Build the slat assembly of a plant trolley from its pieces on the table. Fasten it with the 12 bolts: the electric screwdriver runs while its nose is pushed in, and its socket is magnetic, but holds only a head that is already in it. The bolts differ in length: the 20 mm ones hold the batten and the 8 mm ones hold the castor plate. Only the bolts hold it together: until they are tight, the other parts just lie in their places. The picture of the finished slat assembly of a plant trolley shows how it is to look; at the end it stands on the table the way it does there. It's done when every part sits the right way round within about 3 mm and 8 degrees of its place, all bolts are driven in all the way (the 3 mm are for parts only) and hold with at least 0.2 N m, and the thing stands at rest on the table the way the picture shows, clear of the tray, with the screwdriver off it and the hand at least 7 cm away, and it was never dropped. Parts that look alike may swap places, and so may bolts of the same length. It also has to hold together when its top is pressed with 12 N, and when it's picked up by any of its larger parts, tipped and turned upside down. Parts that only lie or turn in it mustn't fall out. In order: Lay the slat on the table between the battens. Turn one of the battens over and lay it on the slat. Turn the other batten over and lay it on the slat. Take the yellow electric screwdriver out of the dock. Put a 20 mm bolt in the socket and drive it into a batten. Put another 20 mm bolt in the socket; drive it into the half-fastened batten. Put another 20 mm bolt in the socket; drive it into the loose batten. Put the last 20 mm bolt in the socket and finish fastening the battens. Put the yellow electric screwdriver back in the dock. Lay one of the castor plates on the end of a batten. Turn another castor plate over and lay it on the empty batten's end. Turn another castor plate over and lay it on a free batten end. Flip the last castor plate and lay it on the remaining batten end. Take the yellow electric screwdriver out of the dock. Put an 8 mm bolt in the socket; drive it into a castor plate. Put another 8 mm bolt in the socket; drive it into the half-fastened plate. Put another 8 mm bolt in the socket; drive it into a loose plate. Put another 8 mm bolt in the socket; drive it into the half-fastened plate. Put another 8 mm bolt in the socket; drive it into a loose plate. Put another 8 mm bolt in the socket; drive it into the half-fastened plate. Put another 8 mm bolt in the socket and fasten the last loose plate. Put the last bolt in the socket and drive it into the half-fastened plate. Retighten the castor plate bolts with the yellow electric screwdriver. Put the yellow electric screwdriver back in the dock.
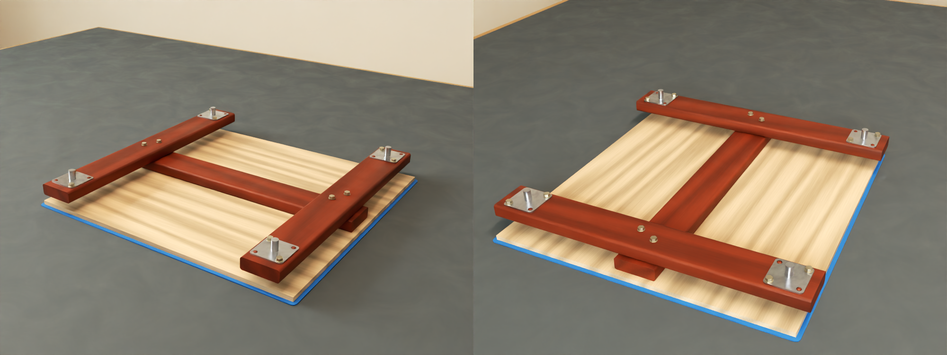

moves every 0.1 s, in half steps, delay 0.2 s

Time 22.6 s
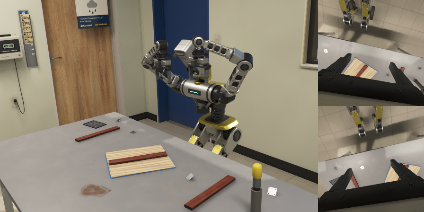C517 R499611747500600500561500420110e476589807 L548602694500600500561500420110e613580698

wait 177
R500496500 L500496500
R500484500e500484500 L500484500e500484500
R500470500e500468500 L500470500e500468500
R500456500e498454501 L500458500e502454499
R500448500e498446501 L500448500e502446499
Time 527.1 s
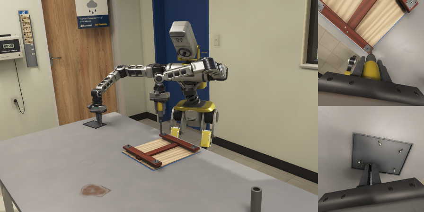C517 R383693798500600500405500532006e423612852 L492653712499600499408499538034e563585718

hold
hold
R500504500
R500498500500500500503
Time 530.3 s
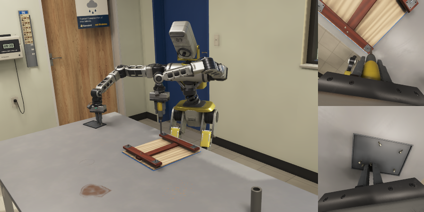C517 R383692798500600500405500531011e423611852 L492653712499600499408500539034e563585718

R502506503
hold
hold
hold
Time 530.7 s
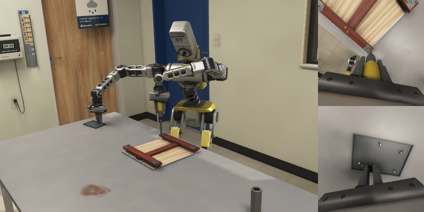C517 R383693798500600499405500531011e423611852 L492653712499600499408500539034e563585718

hold
hold
hold
hold
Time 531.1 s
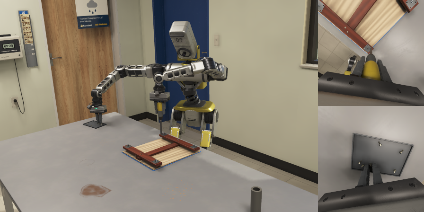C517 R383693798500600499405500531011e423611852 L492653712499600499408500539034e563585718

hold
hold
hold
R502500503
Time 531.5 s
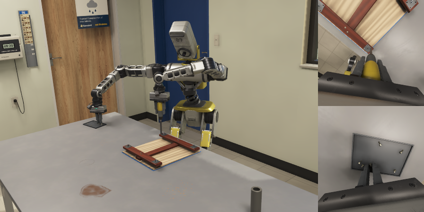C517 R383693798500600499405500531011e423611852 L492653712499600499408500539034e563585718

R501498504
R499498506
R499498506
R499498506
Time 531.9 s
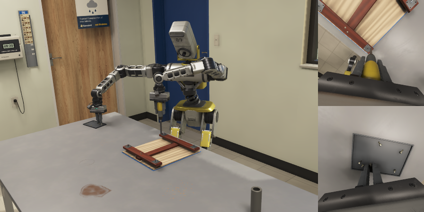C517 R383693798500600499405500531011e423611852 L492653712499600499408500539034e563586718

R499500506
R499502506
R498504504
R498506504
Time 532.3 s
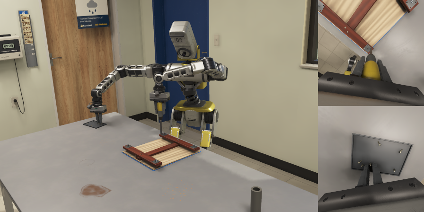C517 R383693798500600499405500531011e423611852 L492653712499600499408500539034e563585718

R501506504
hold
R501504502502500499496
hold
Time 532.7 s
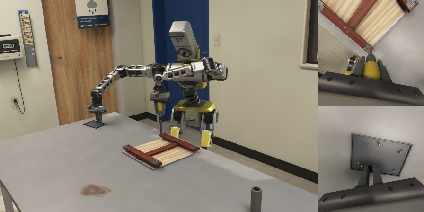C517 R382693798500600499405500531011e423611852 L492653712499600499408500539034e563585718

hold
hold
hold
hold
